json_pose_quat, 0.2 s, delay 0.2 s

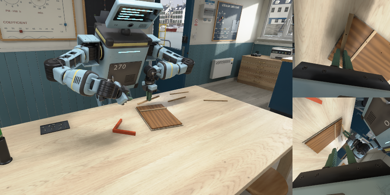R 461 -180 961, -43 78 -45, -79 -7 61, 28. L 303 75 838, -10 7 -99, 99 8 -9, 10. Base. Camera 1265 -634 1321, -76 54 -37, 57 82 3
{"right": {"position": [0.461, -0.180, 0.961], "rotation": [0.083, -0.520, 0.676, 0.516], "gripper": 0.028}, "left": {"position": [0.303, 0.075, 0.838], "rotation": [0.061, -0.679, -0.732, 0.007], "gripper": 0.010}, "base": [0.000, 0.000, 0.000]}

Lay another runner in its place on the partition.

{"left": {"position": [0.292, 0.090, 0.824], "rotation": [0.015, -0.770, -0.638, -0.001], "gripper": 0.000}}
